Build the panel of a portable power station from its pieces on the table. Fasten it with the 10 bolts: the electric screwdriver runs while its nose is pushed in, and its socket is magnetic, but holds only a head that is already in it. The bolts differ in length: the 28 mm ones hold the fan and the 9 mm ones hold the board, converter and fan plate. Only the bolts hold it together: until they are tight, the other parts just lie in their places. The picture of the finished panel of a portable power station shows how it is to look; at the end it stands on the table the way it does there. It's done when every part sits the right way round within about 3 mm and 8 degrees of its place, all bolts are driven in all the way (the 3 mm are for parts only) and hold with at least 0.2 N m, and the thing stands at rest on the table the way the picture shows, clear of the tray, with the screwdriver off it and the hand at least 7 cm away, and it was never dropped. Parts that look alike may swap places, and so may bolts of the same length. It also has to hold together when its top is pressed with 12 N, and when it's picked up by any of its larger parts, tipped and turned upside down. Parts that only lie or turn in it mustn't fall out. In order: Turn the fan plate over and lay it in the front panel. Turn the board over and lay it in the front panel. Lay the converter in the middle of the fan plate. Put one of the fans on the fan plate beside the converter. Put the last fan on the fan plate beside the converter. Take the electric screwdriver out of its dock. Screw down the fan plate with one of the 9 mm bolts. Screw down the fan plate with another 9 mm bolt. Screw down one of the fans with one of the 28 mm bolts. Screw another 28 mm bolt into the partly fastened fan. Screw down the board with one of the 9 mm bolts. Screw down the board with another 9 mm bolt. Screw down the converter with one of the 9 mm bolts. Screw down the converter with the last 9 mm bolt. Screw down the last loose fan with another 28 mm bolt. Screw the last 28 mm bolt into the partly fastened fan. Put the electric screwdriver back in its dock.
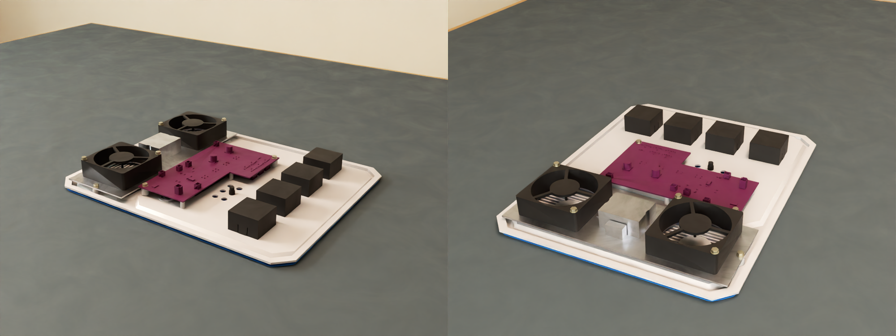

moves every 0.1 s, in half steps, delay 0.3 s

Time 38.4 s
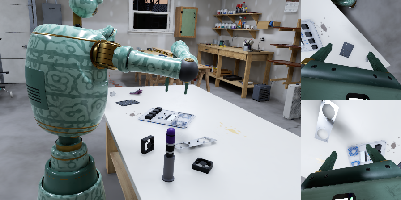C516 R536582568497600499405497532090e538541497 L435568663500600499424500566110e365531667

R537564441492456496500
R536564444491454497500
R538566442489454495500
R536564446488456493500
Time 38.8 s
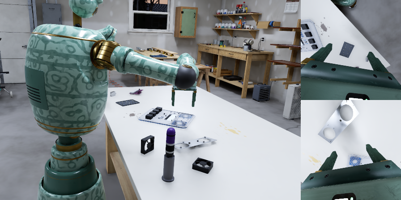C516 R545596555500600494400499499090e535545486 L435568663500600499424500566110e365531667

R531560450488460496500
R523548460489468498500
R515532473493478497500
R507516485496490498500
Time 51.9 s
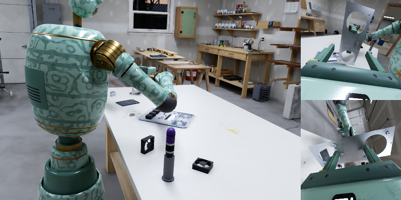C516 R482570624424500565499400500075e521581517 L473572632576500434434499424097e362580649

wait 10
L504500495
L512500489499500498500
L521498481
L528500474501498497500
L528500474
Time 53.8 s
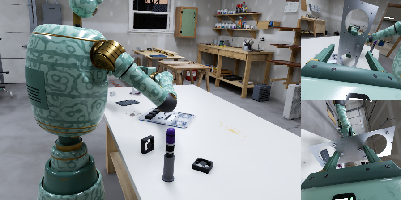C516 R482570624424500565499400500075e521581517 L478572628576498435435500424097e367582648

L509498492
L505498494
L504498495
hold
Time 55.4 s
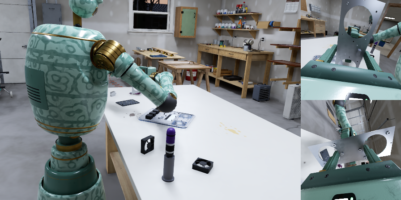C516 R482570624424500565499400500075e521581517 L483572623576498435435500424082e371583647

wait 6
R499500498500500500515
hold
hold
L499500498
hold
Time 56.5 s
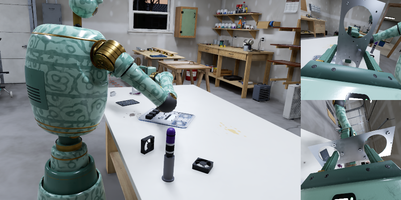C516 R482570624424500565500400500079e521581517 L483572623576499435435500424082e371583647

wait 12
L498498501
R501498497 L497498502
R504498495 L492498506
R509498492 L488500508
R512498489 L493500515509502496500
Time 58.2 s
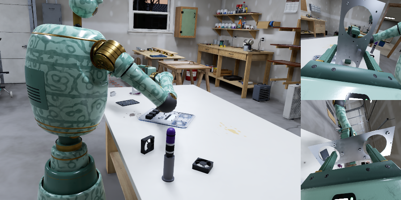C516 R482570624424500565500400500090e521581517 L483572624576498435435500424082e371583647

R514498485 L504502524520504491500
R516498481 L518502536535508483500
R520500479500498500500 L532506546550510478500
R521500478499496498500 L537508550561512475500
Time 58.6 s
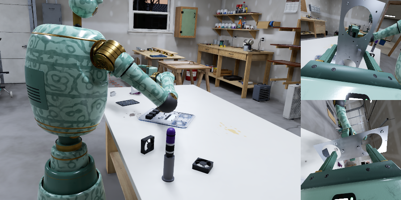C516 R484570622424500565499400500090e522580515 L482572626575500434434505425082e369582648

R521500478497494495500 L533510552562516474500
R519502475494492492500 L528510556564518473500
R519504470491488487500 L526510555564520473500
R519504468489484483500 L520514554562522474500
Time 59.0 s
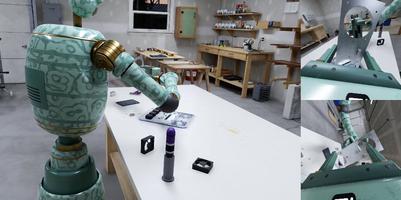C516 R488570619424501564499400500090e523579511 L487574635571511431433538437082e380578650

R520504465485482479500 L515516553561524475500
R518506463483482475500 L509518552561528475500
R518506463482482474500 L506518552559530477500
R518506463480484475500 L502518549557532478500
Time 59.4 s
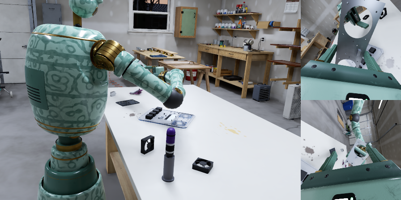C516 R493571613419512557490401506090e527573510 L493576647564530430437574474082e393570653

R521508464479486473500 L499520549557534478500
R520508462481488472500 L494520548556538479500
R522508461480490470500 L488522547555540482500
R523508463480494470500 L484522545554542483500
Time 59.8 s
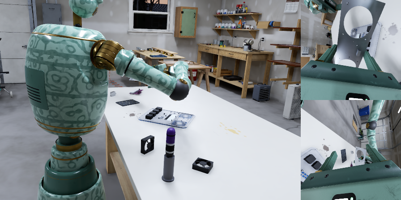C516 R497573604417537542468407518090e533564509 L494581659555551434455585529082e404560653

R523506463480496470500 L479522544552544484500
R523506463480498470500 L475524541551544487500
R526504463480498470500 L469526540551546489500
R526504463480500470500 L465526541549550491500
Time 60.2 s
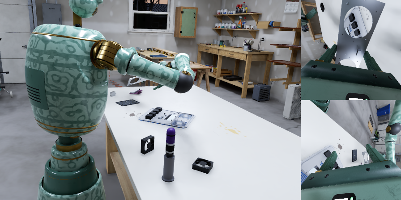C516 R502575596426559530448420529090e536555508 L492586669544569443483569570082e413550652

R527504465481502469500 L459526540546554493500
R527504465481504469500 L451528538545556496500
R527502465481506469500 L447532539542556498500
R525500466483508468500 L443532537540558502500
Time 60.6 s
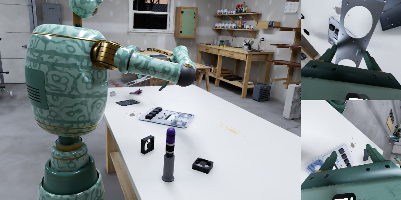C516 R508576588441578520432438540090e538547506 L485592678532584457518539590082e414546652

R527502465485510467500 L438532533539558505500
R527502465486510469500 L431532530536560507500
R525500466486512469500 L427532531534560511500
R525500469487512470500 L429534531531556513500e447522515
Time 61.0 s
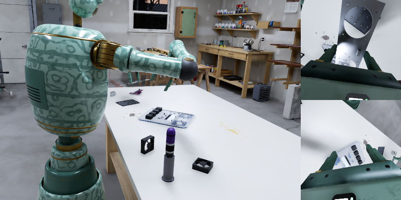C516 R514577581462592511423462550090e539541503 L473599687518595475557511581082e408550654

R521500471489512474500 L436536527523548513500
R520500472491510477500 L452536518517534510500
R516500477493508483500 L474536511511518505500
R513502484495506486500 L486534505504508502500
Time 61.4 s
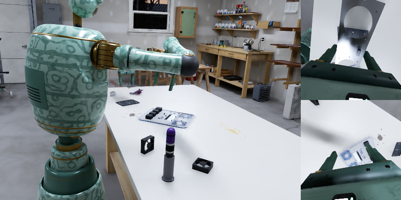C516 R519577574485599504421485560090e539536501 L458606694503600495586500551082e396557658

R508502490496504491500 L496524501
R503500493 L500514500
R499498496499502498500
hold
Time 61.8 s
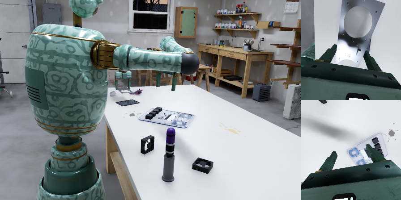C516 R523578570497600501424498565090e539534499 L453614696499600500592501539082e391561658

hold
R500500500
B500500499
B500500493
B500500482
B500500470
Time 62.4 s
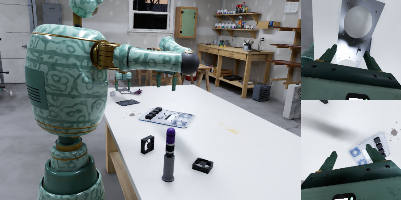C516 R523578569499600500425499566090e539533499 L453615696499600500592500539082e391562657

B501500459
B501500450
B500500441
B500500434
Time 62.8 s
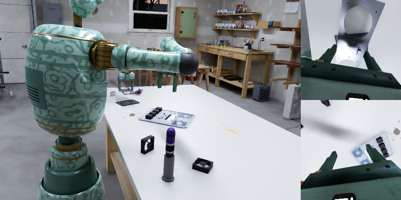C516 R524578565499600500427499569090e537533492 L459616694500600500593500536082e398562658

B501500428
B501500425
B501500422
B500501421
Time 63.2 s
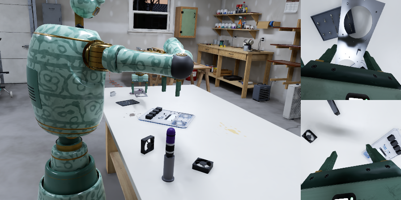C516 R528578542499600500441499581090e528533470 L487615681500600500598500518082e419562657

B500501422
B501500425
B501500431
B501500437
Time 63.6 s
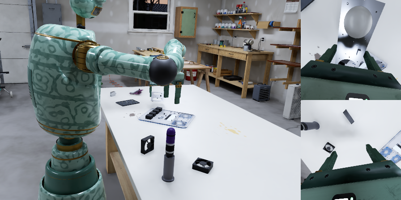C516 R527578518499600500459499591090e509533444 L515616662499600501600501498082e447562651

B500500444
B500500454
B500500464
B500500475
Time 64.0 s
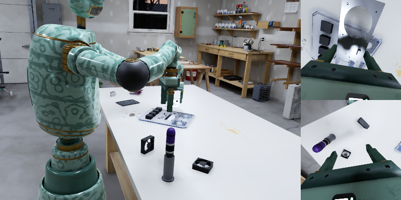C516 R519578489499600501482499598090e488533424 L542616632500600501597501474082e470562640

B500500487
hold
hold
hold
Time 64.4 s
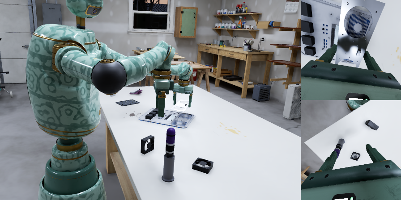C516 R513578477499600501492499600090e475533415 L552615617500600501593500464082e482562632

hold
hold
hold
hold
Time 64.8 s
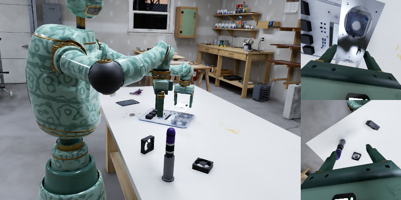C516 R512578476499600501494499600090e474533415 L553615615500600501593500462082e482562631

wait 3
L500500500
L497514499
L497532499
L500546500
L501552502
L501548502
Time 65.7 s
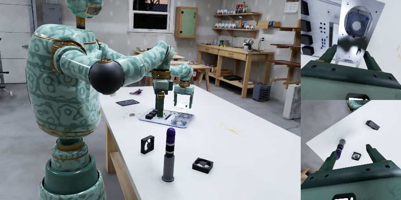C516 R512578476499600501494499600090e474533415 L553618615500600501593500462082e482562631

L499540503
L500522500
hold
hold
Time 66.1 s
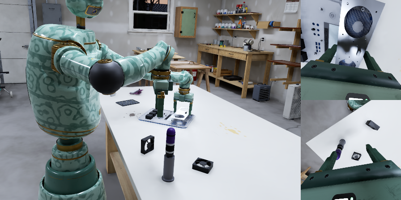C516 R512578476499600501494499600090e474533415 L553629615499600501593501463082e482566628

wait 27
L499500498
L501502497
L501508494
L502512492
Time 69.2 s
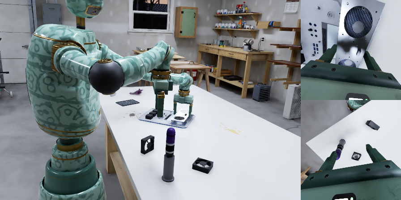C516 R512578476499600501494499600090e474533415 L553630615500600501593500462082e482567627

L500514490
L502512492
L501510494
L499508498
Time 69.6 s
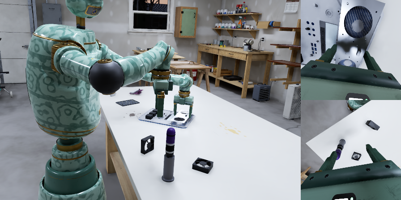C516 R512578476499600501494499600090e474533415 L553632614500600501593500463082e483567625

L497508499
L500508500
L500508500
hold
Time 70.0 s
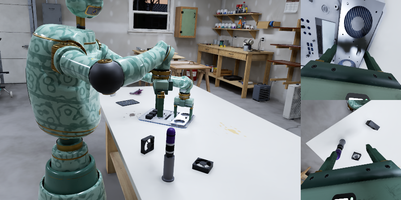C516 R512578476499600501494499600090e474533415 L554635613500600501593500463082e483568623

hold
hold
hold
L500500500
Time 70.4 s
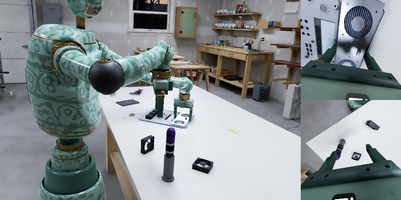C516 R512578476499600501494499600090e474533415 L554636613500600501593501462082e483568622

L500498500
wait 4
L497498499500500500514
L497498499500500500506
hold
L500500500
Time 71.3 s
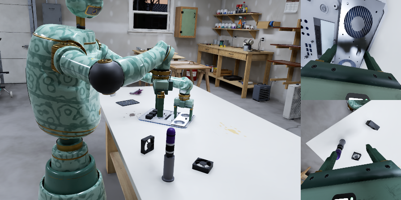C516 R512578476499600501494499600090e474533415 L554636613500600501593500462082e483568623

hold
hold
L500496500
L500488500
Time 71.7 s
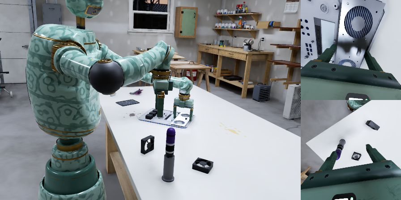C516 R512578476499600501494499600090e474533415 L554636613500600501593500462088e483568623

L497480499
L497470499
L498462501
L501452502
L500448500
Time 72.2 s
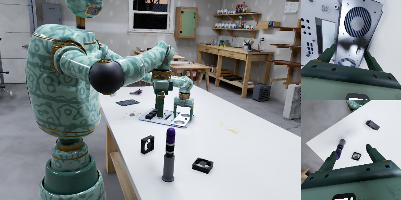C516 R512578476499600501494499600090e474533415 L554635613500600501593500462088e483568624

L498458501
L498472501
L500486500
hold
